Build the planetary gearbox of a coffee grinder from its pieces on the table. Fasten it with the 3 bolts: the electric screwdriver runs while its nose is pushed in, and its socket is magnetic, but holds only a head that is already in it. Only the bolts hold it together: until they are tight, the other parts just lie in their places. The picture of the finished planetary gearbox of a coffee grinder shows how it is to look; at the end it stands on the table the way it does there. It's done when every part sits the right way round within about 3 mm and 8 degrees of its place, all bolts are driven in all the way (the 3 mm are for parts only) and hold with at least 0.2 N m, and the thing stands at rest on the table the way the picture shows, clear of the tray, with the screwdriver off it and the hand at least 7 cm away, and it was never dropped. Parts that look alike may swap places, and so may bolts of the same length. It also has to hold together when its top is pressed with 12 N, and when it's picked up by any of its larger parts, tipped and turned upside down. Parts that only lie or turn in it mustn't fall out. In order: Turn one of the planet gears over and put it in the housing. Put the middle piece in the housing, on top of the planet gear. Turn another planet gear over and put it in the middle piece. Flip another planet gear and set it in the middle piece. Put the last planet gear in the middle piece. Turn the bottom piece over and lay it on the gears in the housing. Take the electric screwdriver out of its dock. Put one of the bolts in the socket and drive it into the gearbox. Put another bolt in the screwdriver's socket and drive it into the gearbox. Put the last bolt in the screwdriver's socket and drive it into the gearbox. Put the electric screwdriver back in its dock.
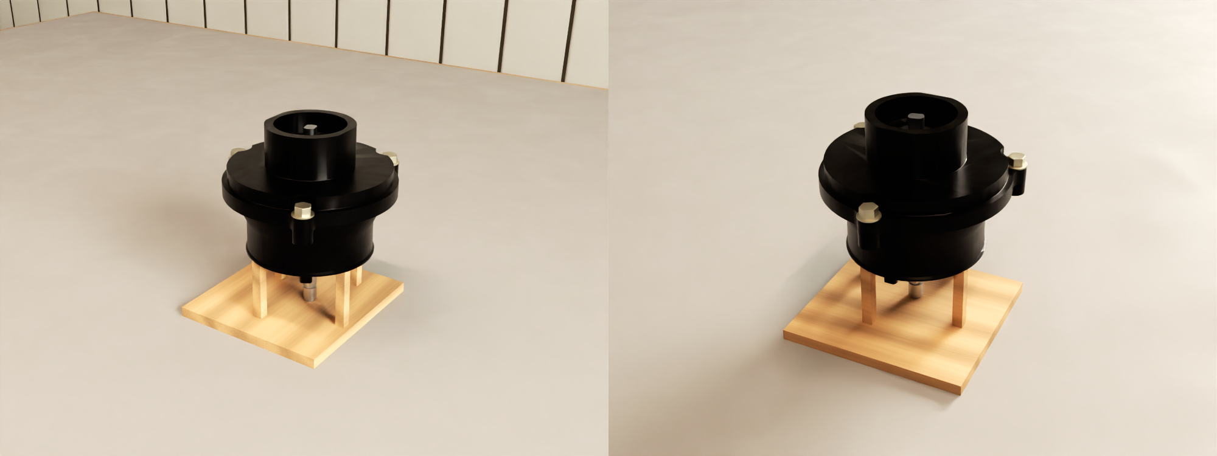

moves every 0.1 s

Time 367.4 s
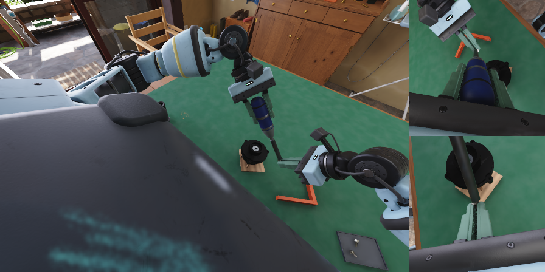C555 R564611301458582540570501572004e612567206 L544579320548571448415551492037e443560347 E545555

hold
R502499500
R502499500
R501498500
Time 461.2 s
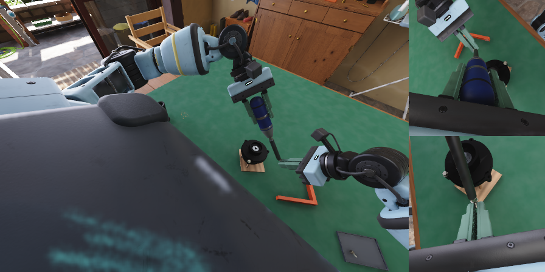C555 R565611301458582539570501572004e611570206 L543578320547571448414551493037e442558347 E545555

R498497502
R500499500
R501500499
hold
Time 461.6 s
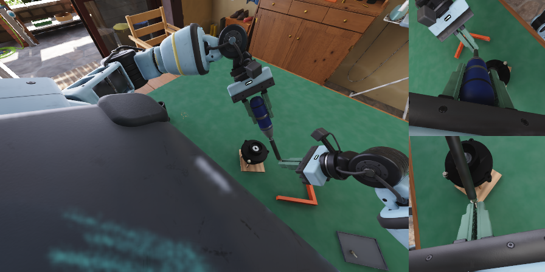C555 R565611301458582539570501572004e611570206 L543578320547571448414551493037e442558347 E545555

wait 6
R499500500
R499499501
R498499501
R498498502
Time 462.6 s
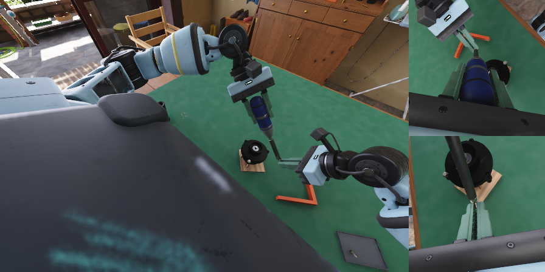C555 R564611301459582539570501572004e611570206 L543578320547571448414551493037e442557347 E545555

R498497502
R501499500 L500499500
hold
R500500499
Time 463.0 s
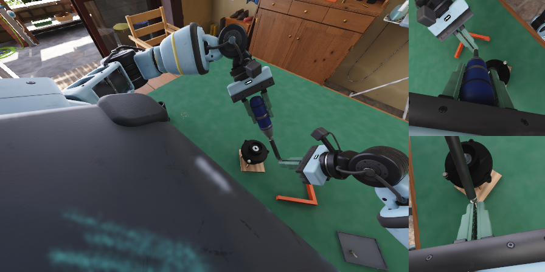C555 R565611301458582539570501572004e611570206 L543578320547571448414551493037e442557347 E545555

hold
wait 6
R499499500
R498498501
R497497501
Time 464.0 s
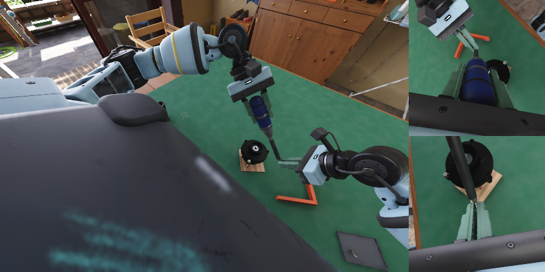C555 R564611301459582539570501572004e611569207 L543578320547571448414551493037e442557347 E545555

R497496502
R497496503
R498496503
R498496503
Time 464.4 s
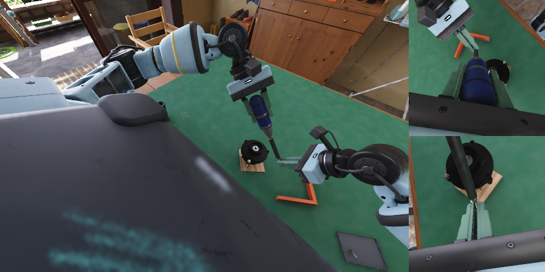C555 R564610302459583539570501572004e611569207 L542578321547571448414551493037e442557347 E545555

hold
R497496502
hold
R498496501
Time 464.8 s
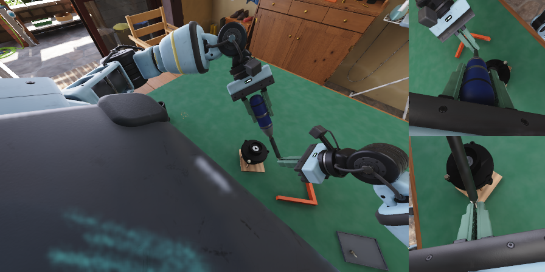C555 R563610302459583539570501572003e611569208 L543578320547571448415551492037e442557347 E545555

hold
hold
hold
hold
hold
R499498501
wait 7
L500501499
hold
hold
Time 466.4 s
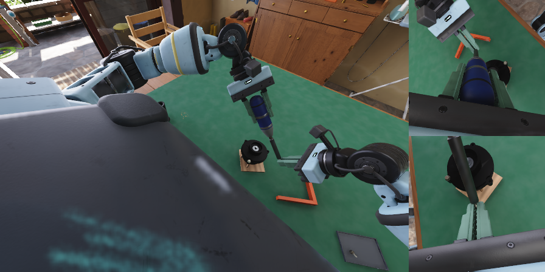C555 R563610302459582539570501572003e611569208 L543578320547571448415552492037e442557347 E545555

hold
hold
hold
hold
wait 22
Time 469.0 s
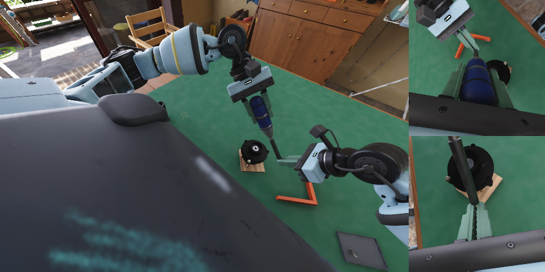C555 R563609302459582539570501572003e611569208 L543578320548571448415552492037e442558347 E545555

hold
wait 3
R500500500
R501501500500500500514
R501502499500500500511
